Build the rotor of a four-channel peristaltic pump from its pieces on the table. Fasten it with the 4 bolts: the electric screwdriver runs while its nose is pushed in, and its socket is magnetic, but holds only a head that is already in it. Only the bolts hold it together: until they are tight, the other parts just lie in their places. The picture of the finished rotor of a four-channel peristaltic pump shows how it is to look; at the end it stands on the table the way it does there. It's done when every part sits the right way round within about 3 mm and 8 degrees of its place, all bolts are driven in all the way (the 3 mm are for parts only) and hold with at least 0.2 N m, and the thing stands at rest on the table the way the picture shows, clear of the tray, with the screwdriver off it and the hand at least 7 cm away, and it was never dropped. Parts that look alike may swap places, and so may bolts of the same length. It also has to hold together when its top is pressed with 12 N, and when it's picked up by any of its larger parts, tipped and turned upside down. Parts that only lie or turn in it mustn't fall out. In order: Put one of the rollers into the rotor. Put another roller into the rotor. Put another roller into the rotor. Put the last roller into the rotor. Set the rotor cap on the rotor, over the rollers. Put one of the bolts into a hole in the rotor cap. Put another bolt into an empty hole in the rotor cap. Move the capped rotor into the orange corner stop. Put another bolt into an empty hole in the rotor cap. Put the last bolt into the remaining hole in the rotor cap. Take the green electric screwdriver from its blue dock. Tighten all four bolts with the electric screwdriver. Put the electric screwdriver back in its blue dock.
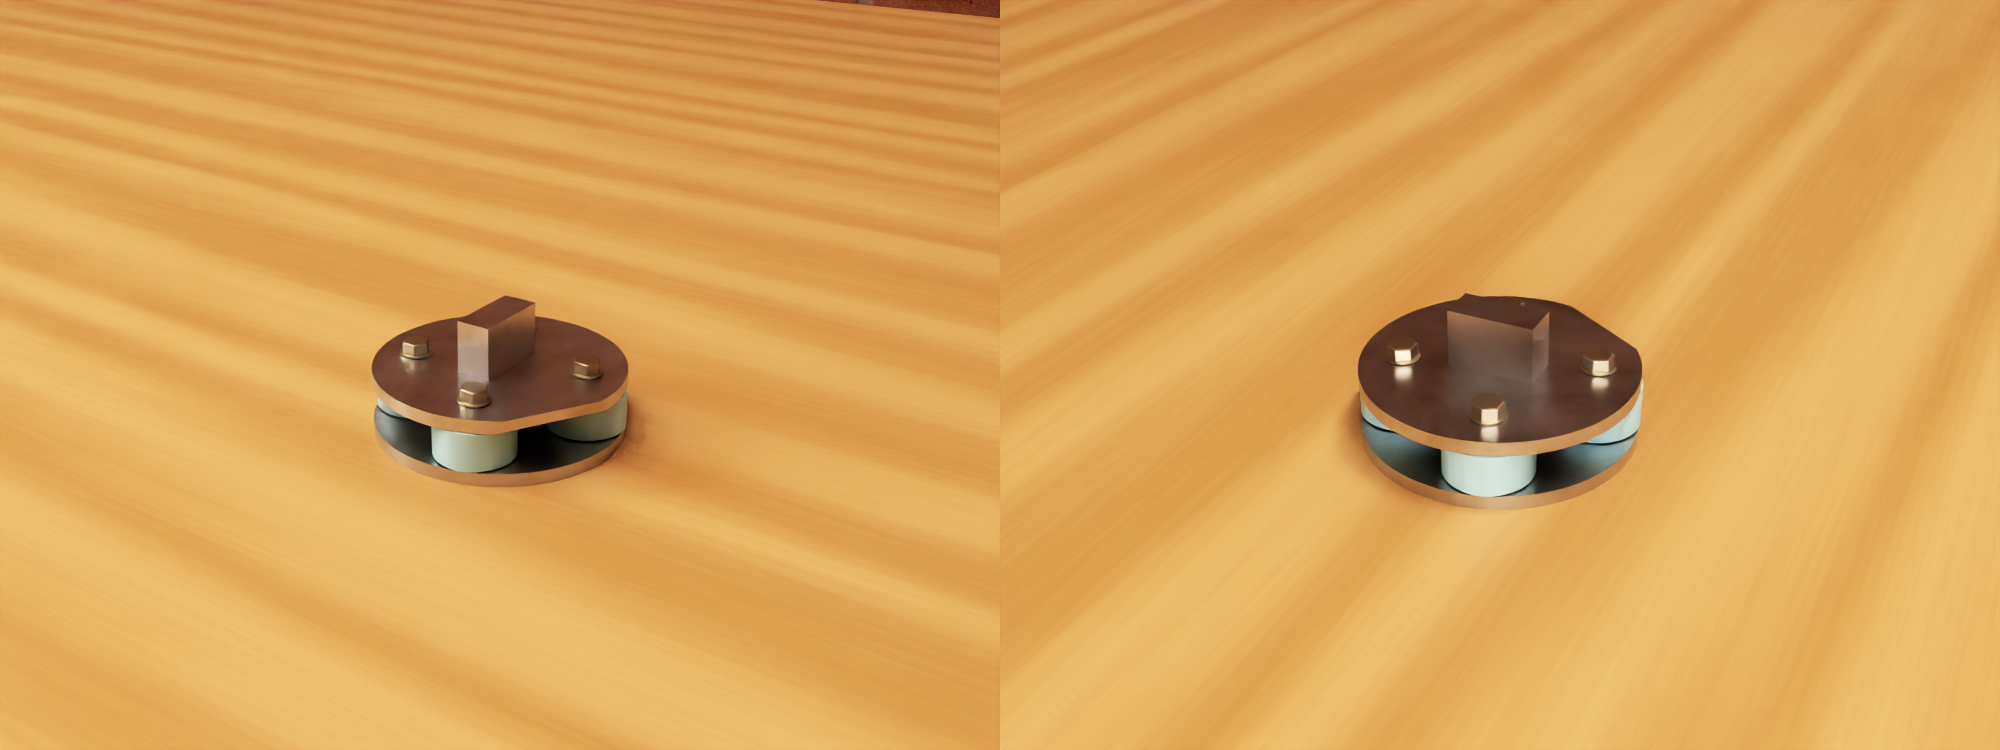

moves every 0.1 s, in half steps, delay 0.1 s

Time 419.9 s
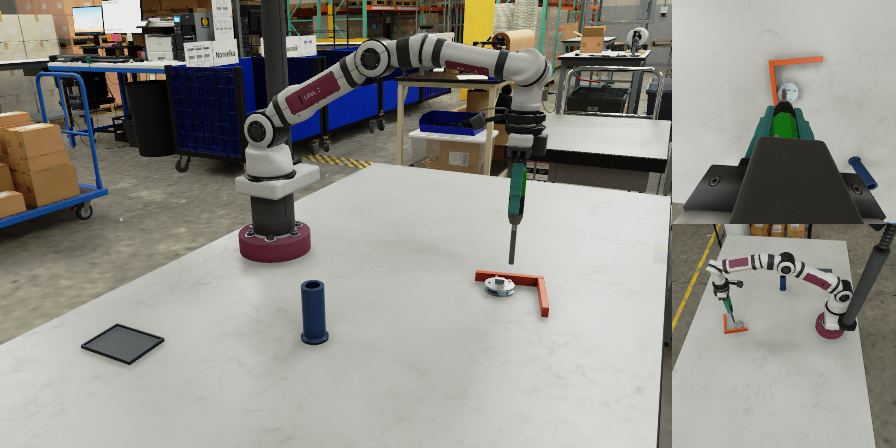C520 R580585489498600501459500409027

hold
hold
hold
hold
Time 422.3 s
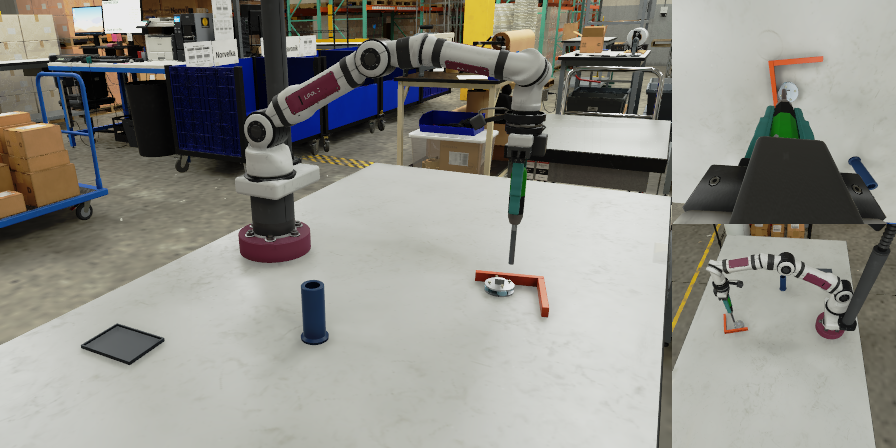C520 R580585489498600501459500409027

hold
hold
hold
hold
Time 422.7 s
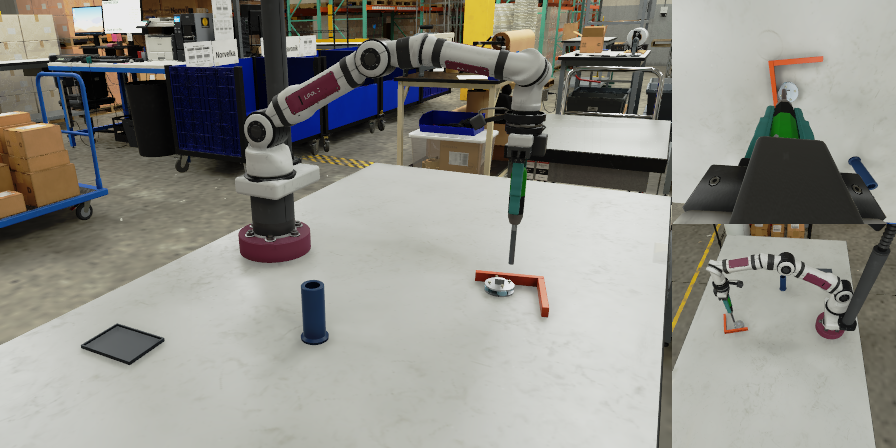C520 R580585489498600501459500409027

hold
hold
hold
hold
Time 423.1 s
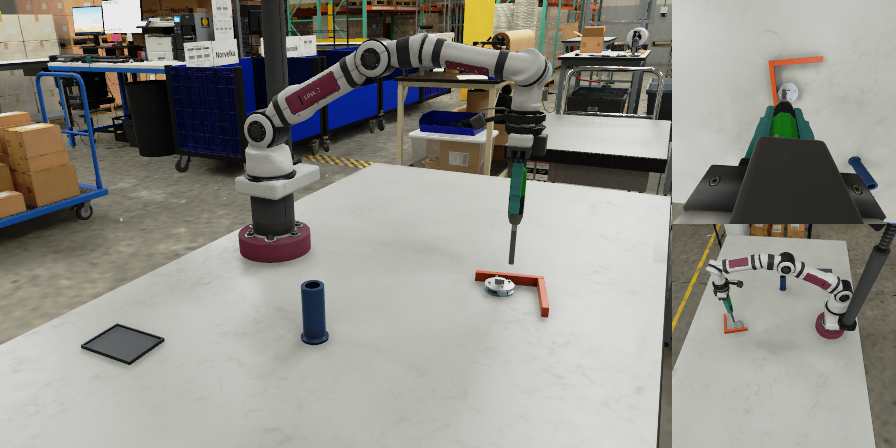C520 R580585489498600501459500409027

hold
hold
hold
hold
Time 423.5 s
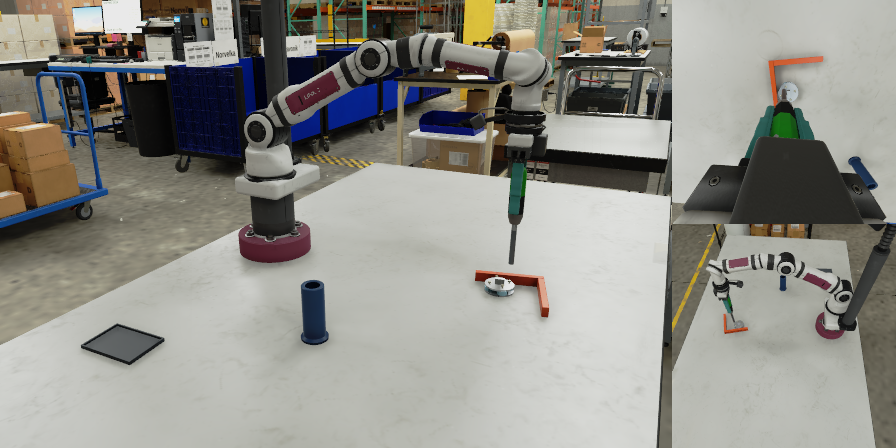C520 R580585489498600501459500409027

R500502500
R501520497
R499548494
R497554495
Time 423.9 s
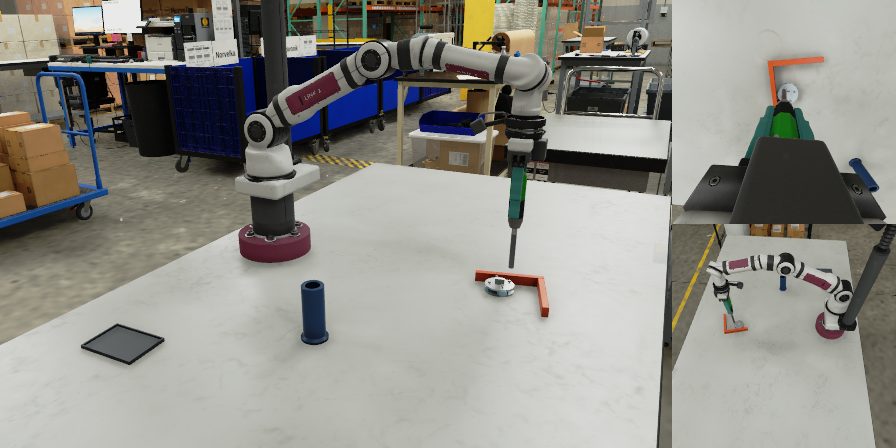C520 R580589489498600501459500409027

R498530496
hold
hold
hold
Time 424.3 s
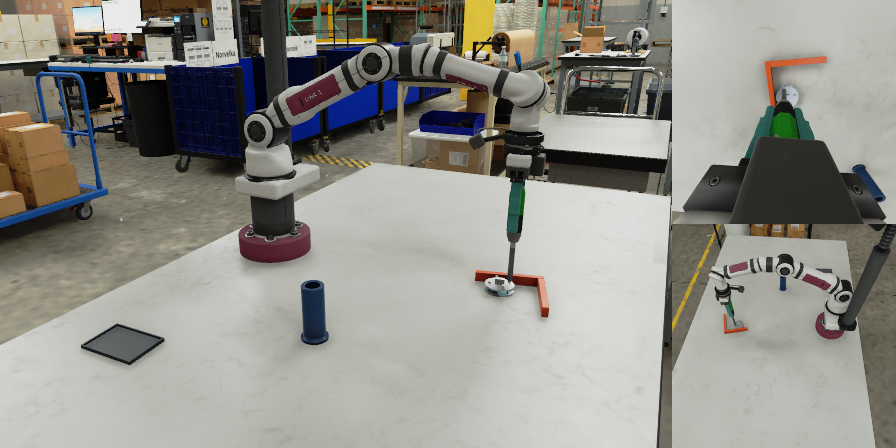C520 R580594489498600501459500409027

hold
hold
hold
hold
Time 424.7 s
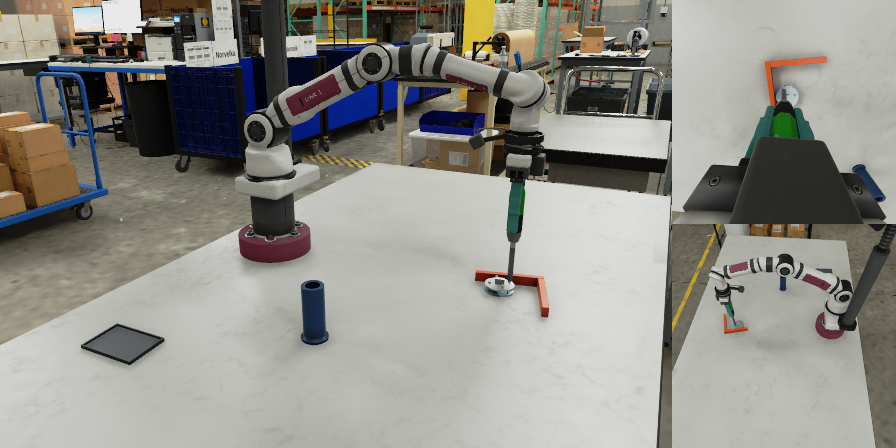C520 R580594489498600501459500409027

hold
hold
R499506498
R499508498
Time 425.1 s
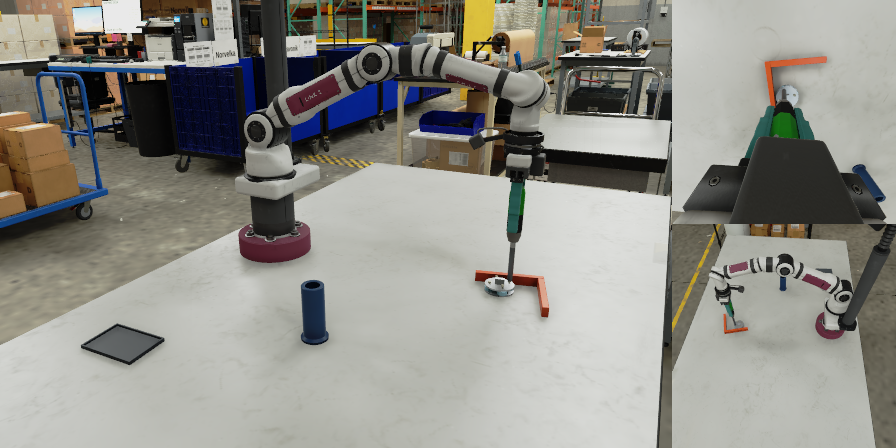C520 R580594489498600501459500409027

R499508498
R499508498
R499508498
R500508500500500500500
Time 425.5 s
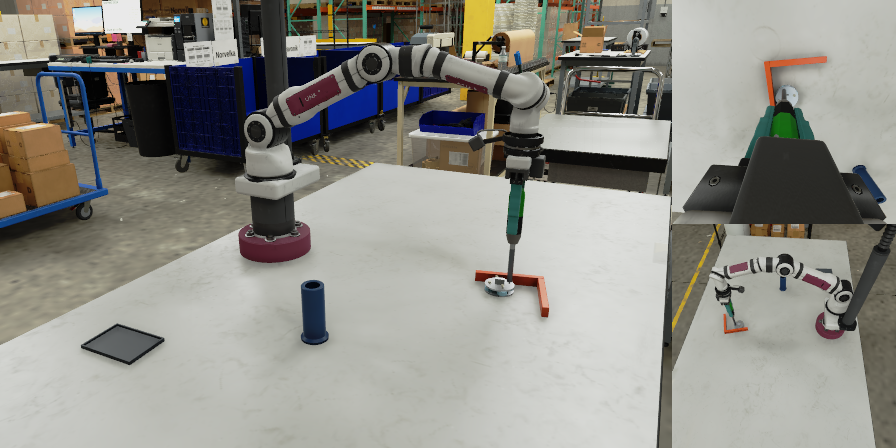C520 R580595488498600501459500409027

hold
R502506499
R504506500
R504508500
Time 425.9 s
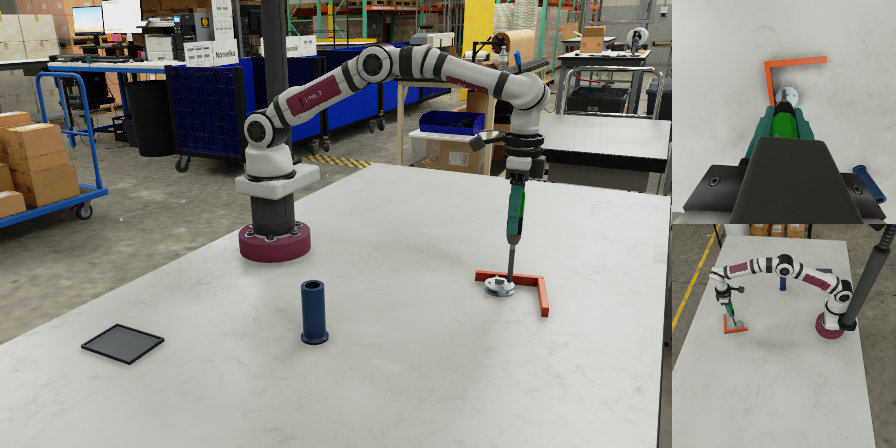C520 R580595488497600501458500409027

R506508499
R509506500503500496500
R511506499503500496500
R513506500
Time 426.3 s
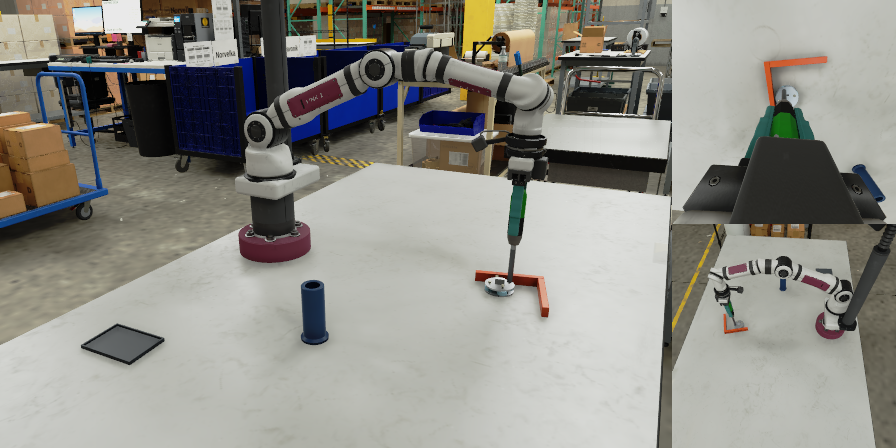C520 R580595488496600502458500409027

R513506500504500494500
R515506499
R510506497503500496500
R513508498504500494500
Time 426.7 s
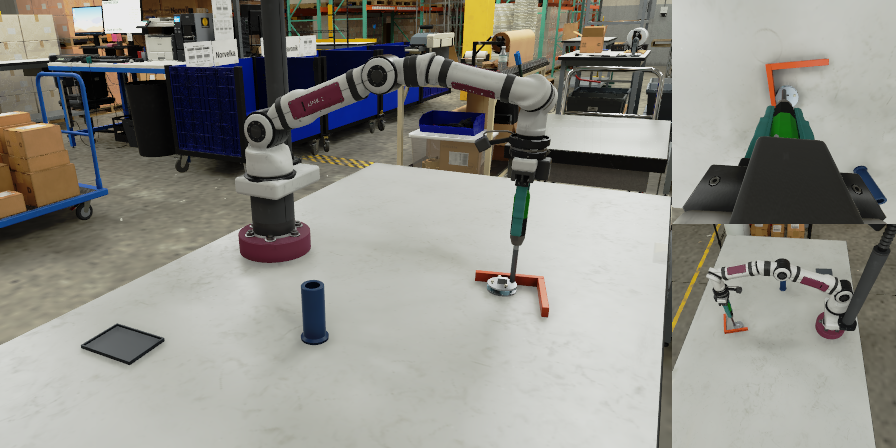C520 R582595488496600503458501409027

hold
R513506498
R513508498503498492500
R511510499
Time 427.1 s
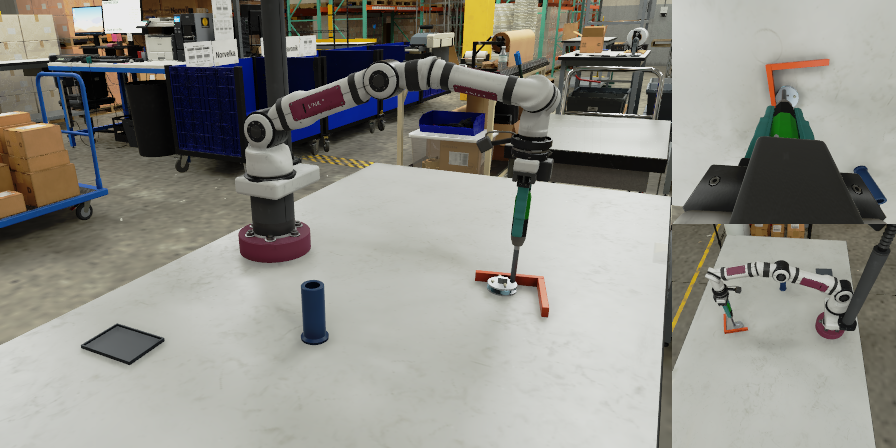C520 R582596488495600504458502409027

R511510499503500492500
R511512499
hold
R511512499
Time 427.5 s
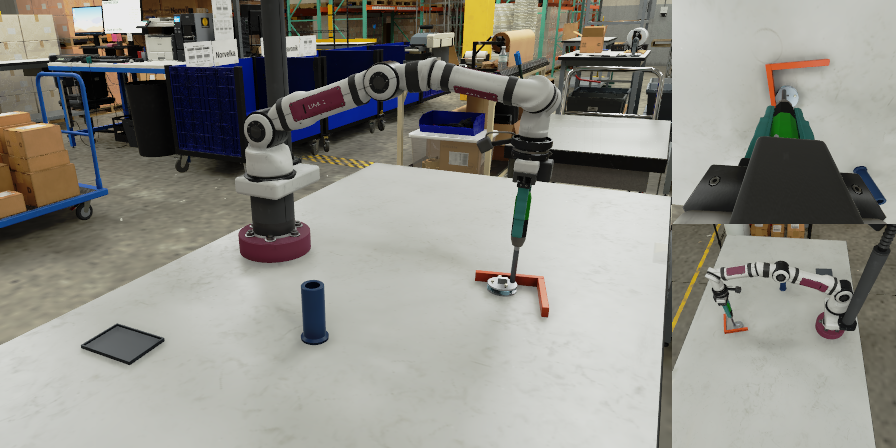C520 R582596488495600505458502409027

R513514498
hold
R510516497
hold
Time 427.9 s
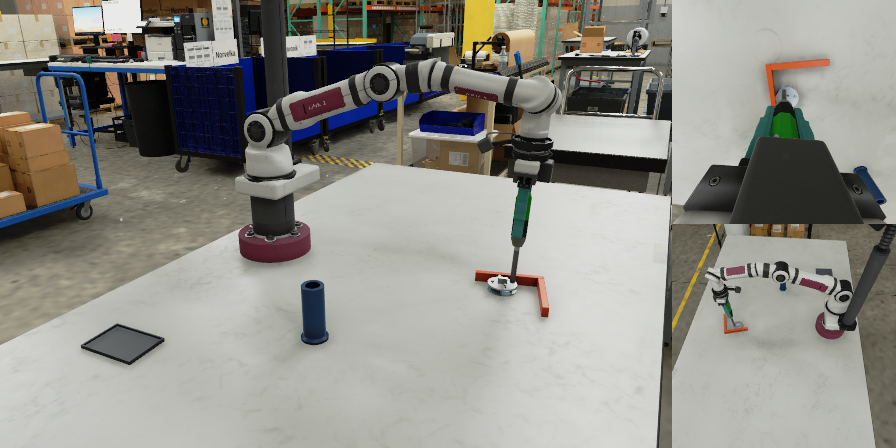C520 R582596488495600505458502409027

hold
R513514498
hold
hold
